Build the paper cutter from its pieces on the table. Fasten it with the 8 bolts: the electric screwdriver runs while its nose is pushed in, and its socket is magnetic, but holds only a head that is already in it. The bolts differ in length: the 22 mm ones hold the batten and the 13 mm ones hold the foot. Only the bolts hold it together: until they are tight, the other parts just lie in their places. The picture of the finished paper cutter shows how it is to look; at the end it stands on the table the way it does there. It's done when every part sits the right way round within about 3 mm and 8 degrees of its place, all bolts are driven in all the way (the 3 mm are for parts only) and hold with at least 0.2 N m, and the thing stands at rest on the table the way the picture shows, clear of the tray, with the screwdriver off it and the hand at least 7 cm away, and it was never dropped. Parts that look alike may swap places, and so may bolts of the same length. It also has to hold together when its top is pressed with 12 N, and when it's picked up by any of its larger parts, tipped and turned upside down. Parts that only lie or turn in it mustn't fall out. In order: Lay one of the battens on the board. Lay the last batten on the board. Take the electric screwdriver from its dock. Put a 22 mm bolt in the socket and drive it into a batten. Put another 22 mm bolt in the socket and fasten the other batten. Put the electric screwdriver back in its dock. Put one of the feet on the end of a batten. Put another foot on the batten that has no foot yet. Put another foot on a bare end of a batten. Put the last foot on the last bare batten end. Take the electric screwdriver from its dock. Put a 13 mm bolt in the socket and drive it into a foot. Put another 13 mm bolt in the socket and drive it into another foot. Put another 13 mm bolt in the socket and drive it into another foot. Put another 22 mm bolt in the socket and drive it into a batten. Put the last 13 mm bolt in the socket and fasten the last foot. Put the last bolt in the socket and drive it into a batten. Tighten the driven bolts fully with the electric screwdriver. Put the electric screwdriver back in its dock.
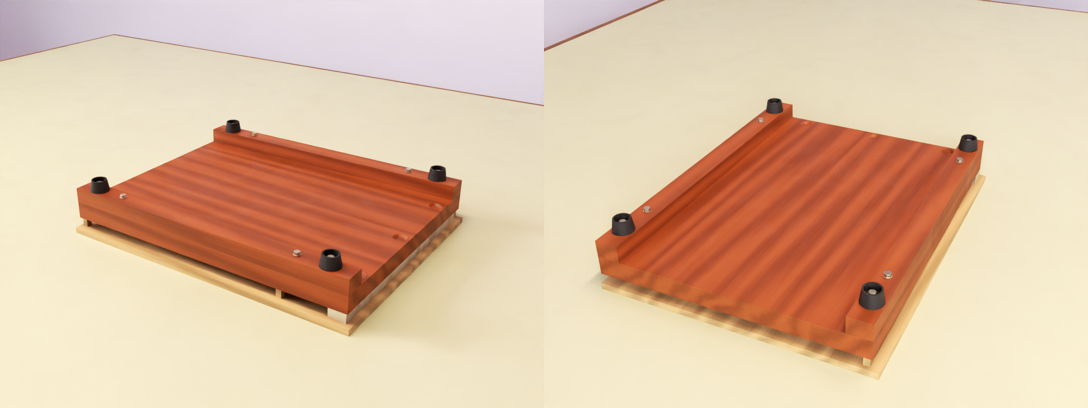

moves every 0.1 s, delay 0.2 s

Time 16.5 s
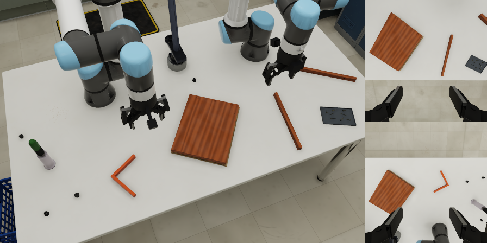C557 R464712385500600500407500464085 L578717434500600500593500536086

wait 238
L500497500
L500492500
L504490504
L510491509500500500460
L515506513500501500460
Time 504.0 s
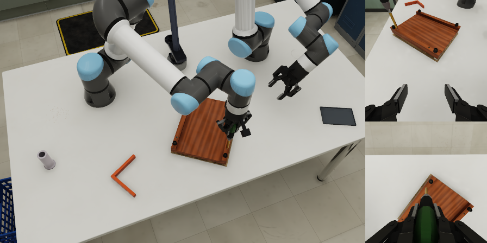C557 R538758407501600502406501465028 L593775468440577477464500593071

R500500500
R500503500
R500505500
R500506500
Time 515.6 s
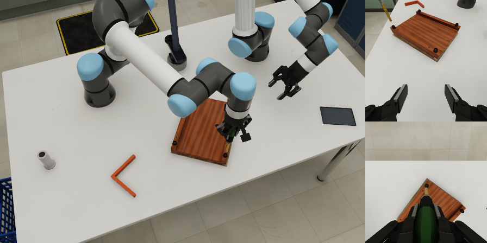C557 R537752399500600502407501464028 L593775468440577477464500593071

hold
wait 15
R500504499
R500511498
R499512498
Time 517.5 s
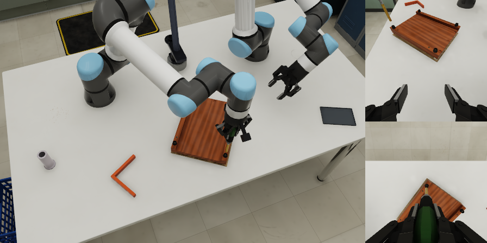C557 R537752399500600502407501464028 L593775468440577477464500593071

R499508499
R500504500
R500504500
hold
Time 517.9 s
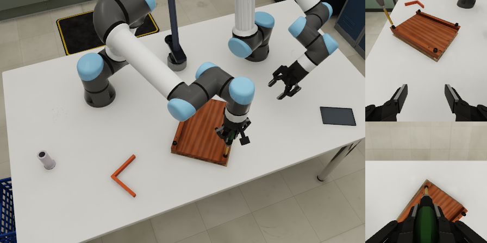C557 R536757399500600502407501464028 L593775468440577477464500593071

hold
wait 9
R501499500
hold
hold
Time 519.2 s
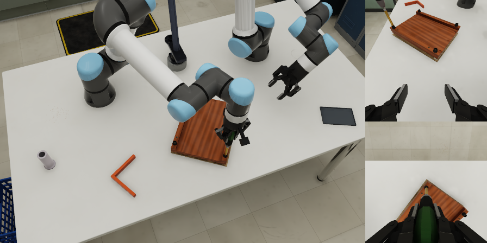C557 R536758399500600502407501464028 L593775468440577477464500593071

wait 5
R500501501
R500504501
R500506500
R500506500
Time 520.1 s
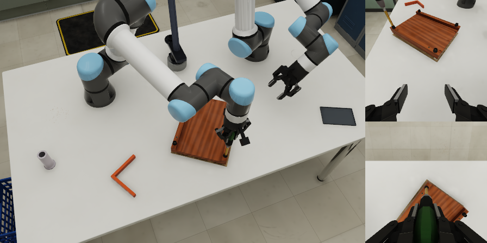C557 R537758399500600502407501464028 L593775468440577477464500593071

R500507500
hold
hold
R500504500
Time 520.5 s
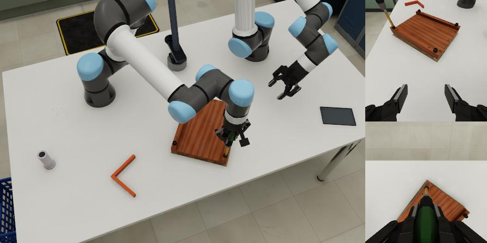C557 R537760399500600502407501464028 L593775468440577477464500593071

R500504500
R500505500
R500505500
R500505500
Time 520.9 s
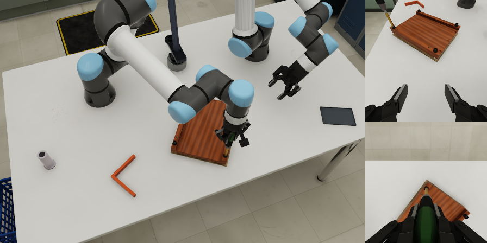C557 R537760399500600502407501464028 L593775468440577477464500593071

R500505500
R500506500
hold
hold
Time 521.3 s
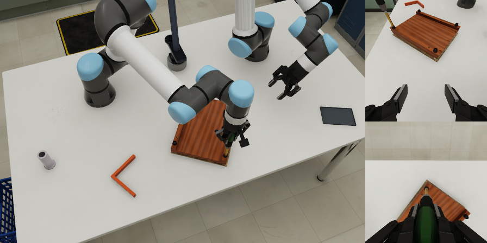C557 R537761399500600502407501464028 L593775468440577477464500593071

hold
hold
hold
hold
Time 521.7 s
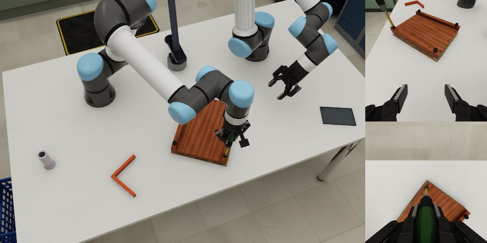C557 R537761399500600502407501464028 L593775468440577477464500593071

R500506500
hold
hold
hold
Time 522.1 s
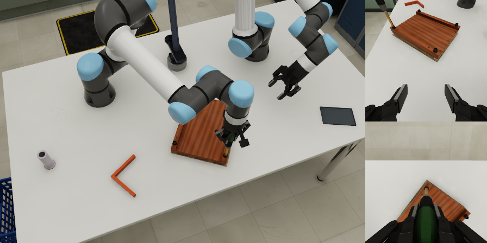C557 R537761399500600502407501464028 L593775468440577477464500593071

hold
hold
hold
hold
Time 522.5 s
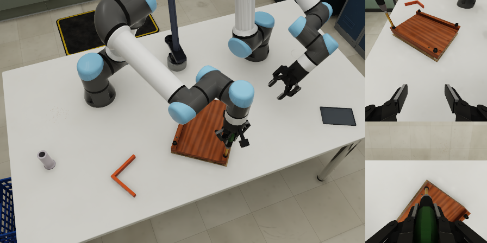C557 R537761399500600502407501464028 L593775468440577477464500593071

R500504500
R500501500
R500493499
R500484500
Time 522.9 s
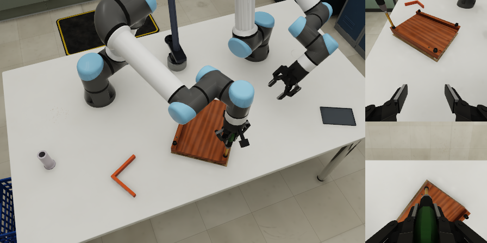C557 R537761399500600502407501464028 L593775468440577477464500593071

R504477513
R509473530
R513479544499500500500
R515488549
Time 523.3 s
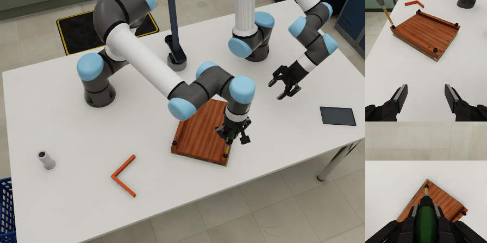C557 R537755401500600503407501464028 L593775468440577477464500593071

R515495550
R515497550
R514498552500500499500 L500500500
R515500553
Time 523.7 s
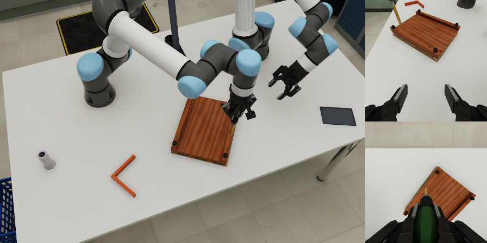C557 R543749422500600501407501464028 L593775468440577477464500593071

R516501552
R515503553500500500500
R513504548
R511505540
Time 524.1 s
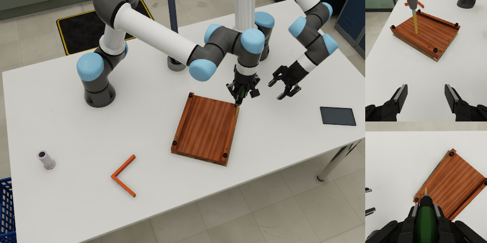C557 R549749445501600501407501464028 L593775468440577477464500593071

R507506526
R504505513
R502503504
R500501501
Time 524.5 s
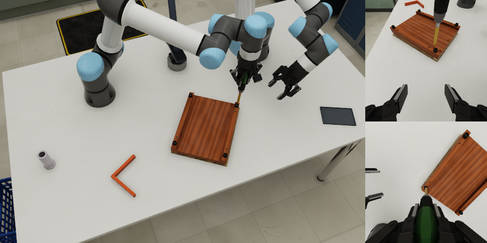C557 R554752462501600500407501464028 L592775468440577477464500593071

hold
hold
hold
hold
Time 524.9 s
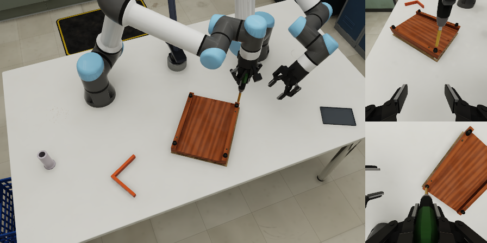C557 R554753463501600501407501464028 L593775468440577477464500593071

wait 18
R500502500
R499508500
R498511500
R499509500
R500505500
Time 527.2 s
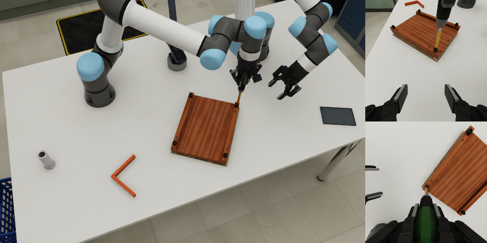C557 R554754463501600501407501464028 L593775468440577477464500593071

R500503500
R500502500
hold
hold
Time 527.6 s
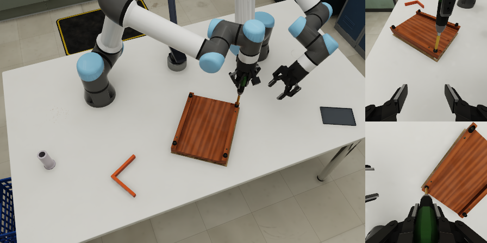C557 R554757463501600501407501464028 L593775468440577477464500593071

hold
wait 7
R500500500
R500503500
R500505500
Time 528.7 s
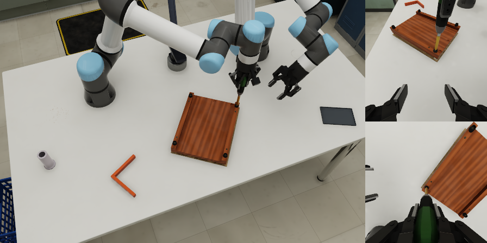C557 R554758463501600501407501464028 L593775468440577477464500593071

R500506500
R500506500
R500506500
R500507500
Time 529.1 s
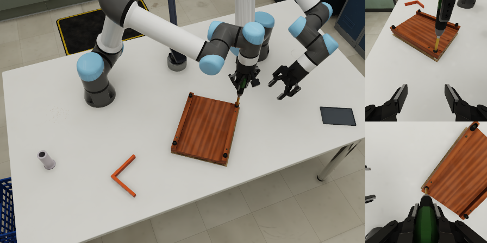C557 R554760463501600500407501464028 L593775468440577477464500593071

hold
hold
R500505500
hold
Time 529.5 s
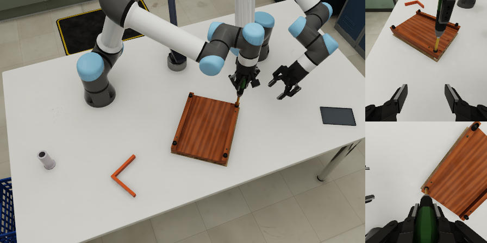C557 R554761463501600501407501464028 L593775468440577477464500593071

hold
R500506501
hold
hold
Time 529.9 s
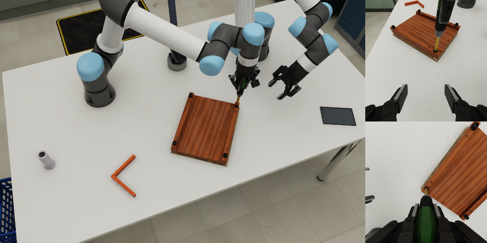C557 R554761463501600501407501464028 L593775468440577477464500593071

hold
hold
hold
hold
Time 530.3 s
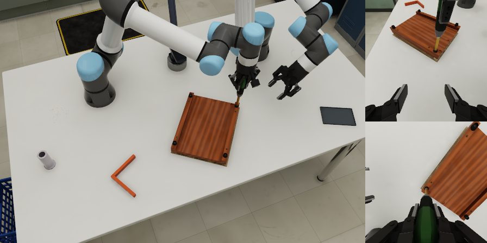C557 R554761463501600500407501464028 L593775468440577477464500593071

hold
hold
hold
hold
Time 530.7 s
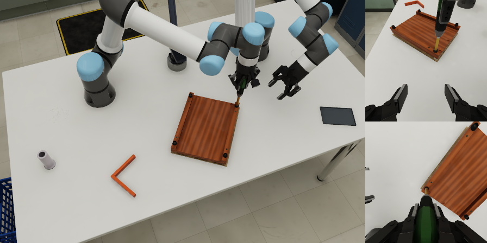C557 R554761463501600500407501464028 L593775468440577477464500593071

hold
hold
hold
hold
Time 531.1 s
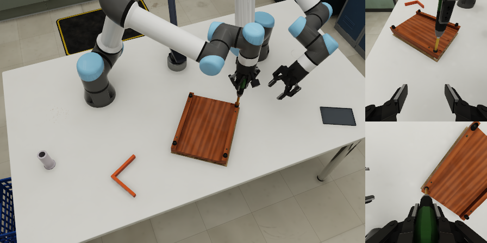C557 R554761463501600500407501464028 L593775468440577477464500593071

hold
hold
hold
hold
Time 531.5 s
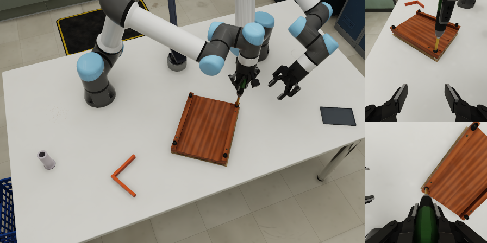C557 R554761463501600500407501464028 L593775468440577477464500593071

hold
hold
hold
hold
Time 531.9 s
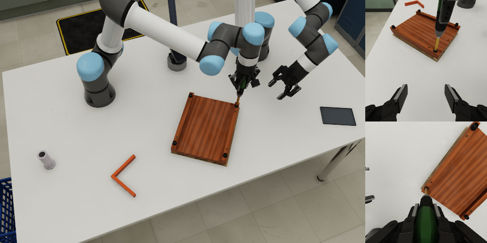C557 R554761463501600500407501464028 L593775468440577477464500593071

hold
hold
hold
hold
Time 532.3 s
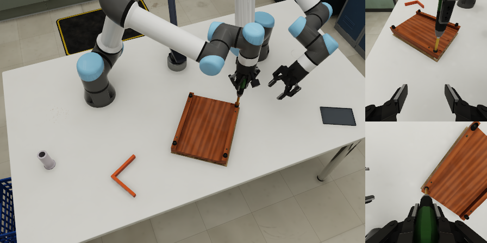C557 R554761463501600500407501464028 L593775468440577477464500593071

hold
hold
hold
hold
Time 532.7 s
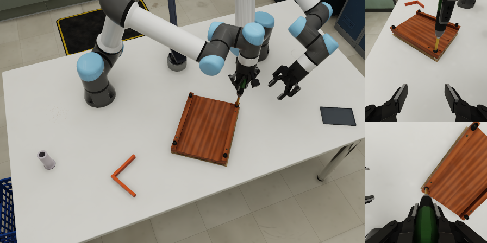C557 R554761463501600500407501464028 L593775468440577477464500593071

hold
hold
hold
hold
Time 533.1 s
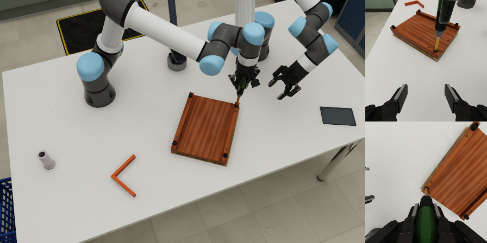C557 R554761463501600500407501464028 L593775468440577477464500593071

hold
hold
hold
hold
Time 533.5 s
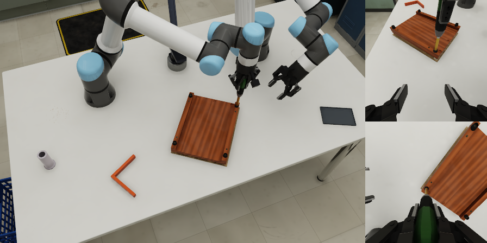C557 R554761463501600500407501464028 L593775468440577477464500593071

hold
hold
hold
R499504500
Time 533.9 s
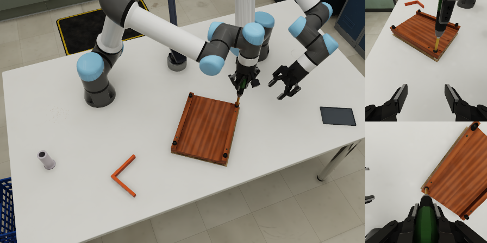C557 R554761463501600500407501464028 L593775468440577477464500593071

R499500501
R500492501
R499485501
R487474505
